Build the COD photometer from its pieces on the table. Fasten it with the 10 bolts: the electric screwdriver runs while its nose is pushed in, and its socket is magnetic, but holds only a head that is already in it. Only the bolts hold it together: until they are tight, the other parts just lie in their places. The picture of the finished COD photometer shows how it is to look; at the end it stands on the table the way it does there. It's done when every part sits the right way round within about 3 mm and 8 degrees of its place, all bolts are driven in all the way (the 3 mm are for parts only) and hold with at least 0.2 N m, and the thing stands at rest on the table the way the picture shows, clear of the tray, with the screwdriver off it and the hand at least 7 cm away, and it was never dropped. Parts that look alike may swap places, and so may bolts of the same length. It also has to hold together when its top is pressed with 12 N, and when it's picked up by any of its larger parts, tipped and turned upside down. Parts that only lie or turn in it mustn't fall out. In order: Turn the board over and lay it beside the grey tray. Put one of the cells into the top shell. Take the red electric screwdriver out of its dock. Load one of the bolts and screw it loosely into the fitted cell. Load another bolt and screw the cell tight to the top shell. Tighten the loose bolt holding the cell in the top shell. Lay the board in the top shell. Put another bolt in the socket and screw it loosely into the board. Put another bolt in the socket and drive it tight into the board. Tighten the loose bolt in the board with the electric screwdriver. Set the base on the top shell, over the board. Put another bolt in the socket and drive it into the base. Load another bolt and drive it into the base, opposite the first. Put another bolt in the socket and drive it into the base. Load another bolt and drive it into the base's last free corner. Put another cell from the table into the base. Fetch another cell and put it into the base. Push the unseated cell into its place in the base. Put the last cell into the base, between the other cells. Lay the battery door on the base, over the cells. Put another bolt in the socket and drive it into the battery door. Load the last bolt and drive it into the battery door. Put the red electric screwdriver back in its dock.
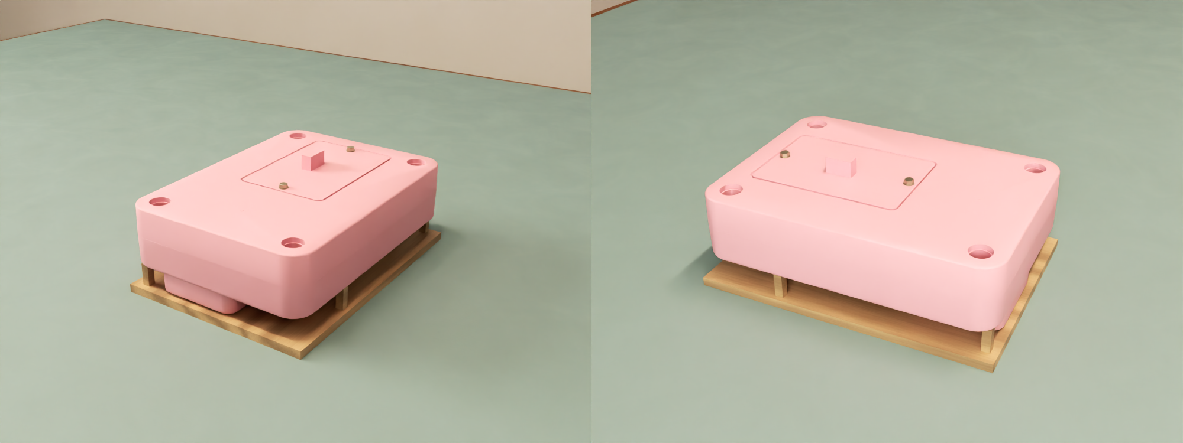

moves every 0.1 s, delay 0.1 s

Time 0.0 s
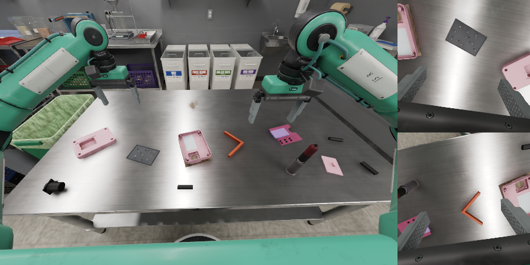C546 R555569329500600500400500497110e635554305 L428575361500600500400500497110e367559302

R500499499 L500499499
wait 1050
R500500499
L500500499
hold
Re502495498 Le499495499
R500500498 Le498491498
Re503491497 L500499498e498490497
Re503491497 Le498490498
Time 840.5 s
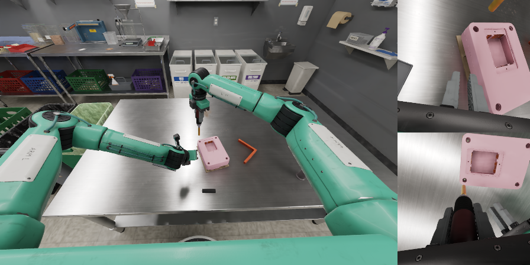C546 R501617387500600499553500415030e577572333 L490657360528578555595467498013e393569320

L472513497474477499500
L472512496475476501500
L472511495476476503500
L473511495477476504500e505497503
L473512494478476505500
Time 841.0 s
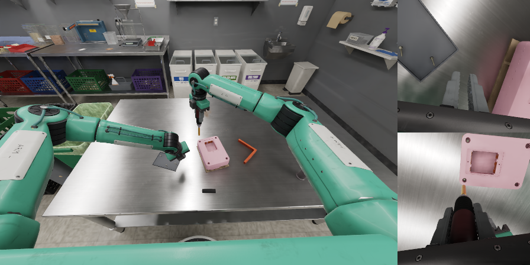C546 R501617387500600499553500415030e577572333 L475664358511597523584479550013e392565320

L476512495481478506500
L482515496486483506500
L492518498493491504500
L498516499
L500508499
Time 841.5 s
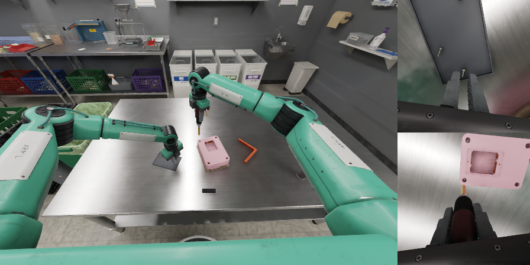C546 R501616387500600499553500415030e577572333 L466672357500600500566500575013e395569320

L500502499500500500500
hold
hold
hold
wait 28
L499502500
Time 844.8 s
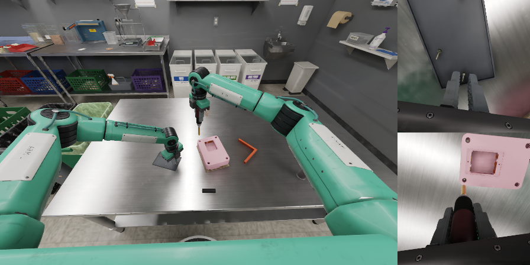C546 R501616387500600499553500415030e577572333 L466673357500600500566501575013e395570321

L498506500
L498507501500499500500
L499506501
hold
hold
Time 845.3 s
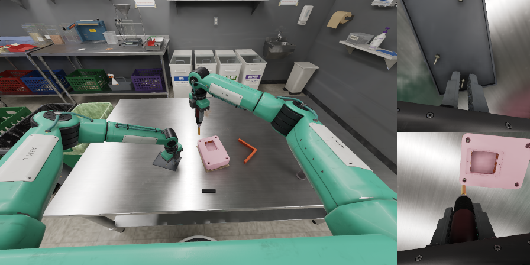C546 R501616387500600499553500415030e577572333 L465676358500600500566501575013e395572320

L500499499501500500494
hold
hold
L498499500
L494499501500500500497
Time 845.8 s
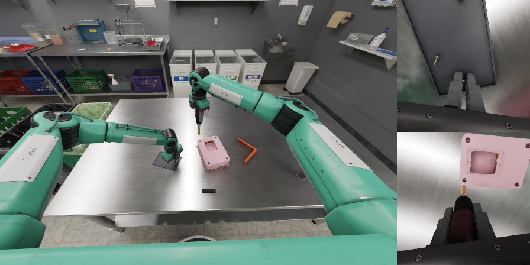C546 R501616387500600499553500415030e577572333 L465676358500600500566500575006e395572320

L492500502
L492500502
L494500501
L497501500500500500506
L500501499
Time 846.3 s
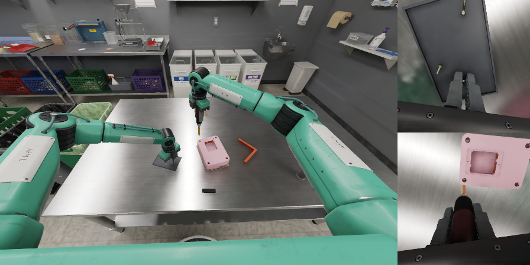C546 R501616387500600499553500415030e577572333 L462676359500600500566500575009e393572319

hold
L502495498
L503490497500500500497
L506488496
L508492494
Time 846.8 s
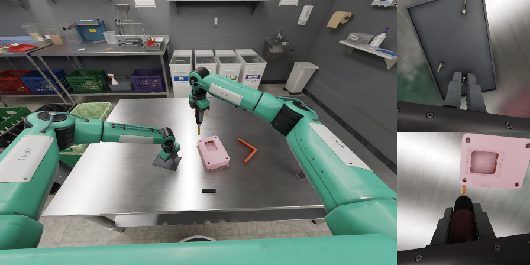C546 R501616387500600499553500415030e577572333 L463674358500600500566500575008e393571319

L507496494
L504498496
hold
hold
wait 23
L500503499
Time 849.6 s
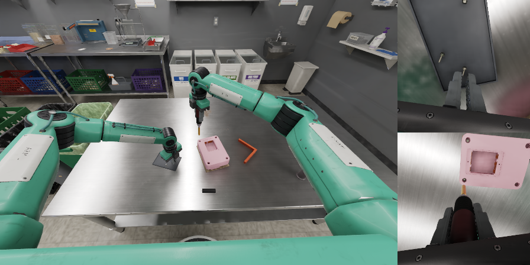C546 R501616387500600499553500415030e577572333 L464673357500600500566500575008e393571320

L500507499500501500500
L500508499
L500506499e505503502
L500503499
L500500499
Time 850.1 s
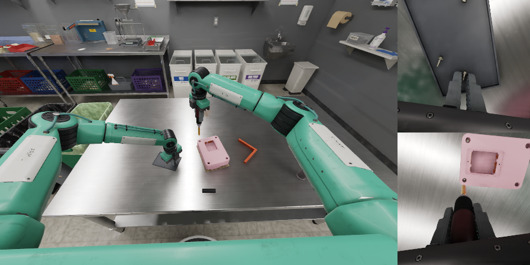C546 R501617387500600499553500415030e577572333 L464677357500600500566500575008e394572320

L500500498500500500492
hold
L500499499
hold
hold
hold
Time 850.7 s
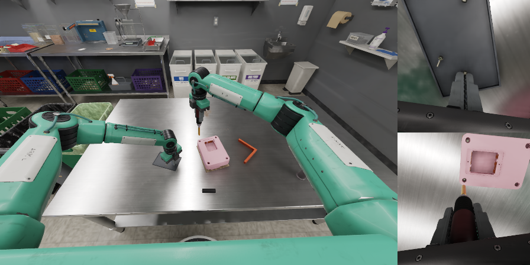C546 R501617387500600499553500415030e577572333 L464677357500600500566500575002e394572320

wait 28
L500498499
L500491499501501500500
L500481499502502500500
L504479500510507499500
L510483502519514498500
L513488502525519498500
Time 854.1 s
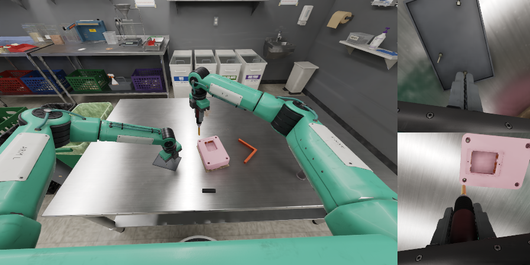C546 R501617387500600499553500415030e577572333 L466670357502599514574489567002e391568319

L514488503528520499500
L513487502529520501500
L512487502530520503500
L513486502531519505500
R500498498 L514485501532517506500
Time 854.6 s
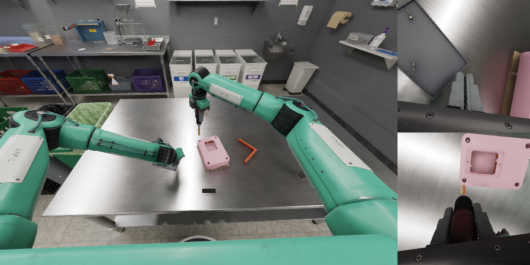C546 R501617387500600499553500415030e577572333 L472664359513580559592468524002e387570316

R495497492 L514484501533516508500e507519501
R487495483 L514484501533514510500e509523501
R480491472 L514484501533512511500e509532498
R475487463 L513485499532510512500e509536495
R471487459 L512486501531508512500e510535495
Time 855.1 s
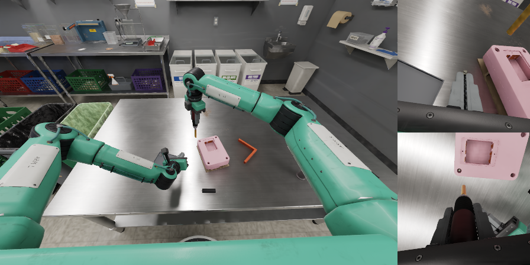C546 R493614377500600500553500415030e575572334 L479656360520539590597484485002e391584315

R471489460 L512488505528505512500e511531495
R477497470 L509494511519503508500e507525494
R487504482500500500500 L506498516
R495507492 L503501513
hold
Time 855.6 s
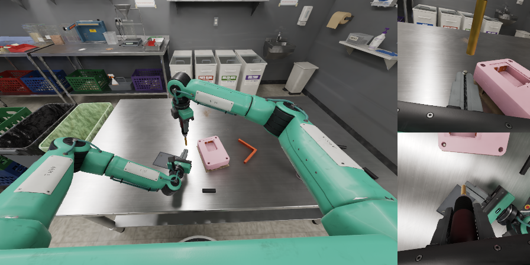C546 R483614364500600500553500415030e570573334 L484653366523515596597500477002e394593314

L501499500
hold
hold
hold
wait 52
R501502499
